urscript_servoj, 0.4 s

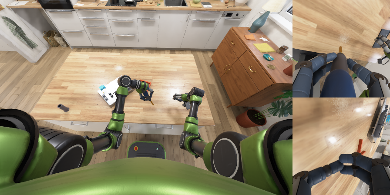R joints 17 8 91 10 -90 -91, 558 -239 82, 30 71 -64, 7 66 75, 0, tips 0 -5 128, 12 4 129, -12 3 130. L joints -10 8 113 56 -90 141, 478 0 228, -11 -40 -91, 34 -87 34, 19, tips 0 18 145, 12 -18 146, -12 -20 146. Torso joints 647. Base. Camera 100 2 876, 50 2 -87, 4 -100 0
servoj([0.3030, 0.1371, 1.5894, 0.1720, -1.5768, -1.5965]) # right
rq_move(255) # right
set_thumb([0.000, -0.005, 0.128]) # right
set_index([0.012, 0.004, 0.129]) # right
set_middle([-0.012, 0.003, 0.130]) # right
servoj([-0.1746, 0.1352, 1.9794, 0.9794, -1.5689, 2.4612]) # left
rq_move(216) # left
set_thumb([0.000, 0.018, 0.145]) # left
set_index([0.012, -0.018, 0.146]) # left
set_middle([-0.012, -0.020, 0.146]) # left
set_torso([0.647])
set_base([0.000, 0.000, 0.0000])

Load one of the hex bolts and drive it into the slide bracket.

servoj([0.2972, 0.1160, 1.4675, 0.5549, -1.5020, -1.9439]) # right
set_thumb([0.000, -0.003, 0.127]) # right
set_index([0.012, 0.002, 0.128]) # right
set_middle([-0.012, 0.001, 0.128]) # right
servoj([-0.1897, 0.1802, 1.8213, 1.1595, -1.4823, 2.3669]) # left
rq_move(246) # left
set_thumb([0.000, -0.009, 0.133]) # left
set_index([0.012, 0.005, 0.135]) # left
set_middle([-0.012, 0.006, 0.135]) # left
set_base([0.000, 0.000, -0.0002])
